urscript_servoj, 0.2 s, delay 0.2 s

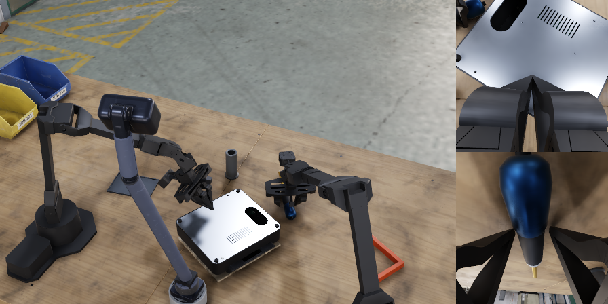R joints 44 31 89 -6 43 18, 447 -115 14, 27 16 -95, -51 86 0, 46. L joints 59 7 110 23 39 134, 246 55 108, 1 -50 -87, -100 0 -1, 0. Camera -810 -521 1282, 70 34 -63, 42 -91 -2
servoj([0.7705, 0.5331, 1.5547, -0.1071, 0.7539, 0.3061]) # right
rq_move(77) # right
servoj([1.0365, 0.1207, 1.9143, 0.4076, 0.6827, 2.3413]) # left
rq_move(255) # left

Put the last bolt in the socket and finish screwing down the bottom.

servoj([0.7699, 0.5332, 1.5549, -0.1059, 0.7531, 0.3057]) # right
rq_move(119) # right
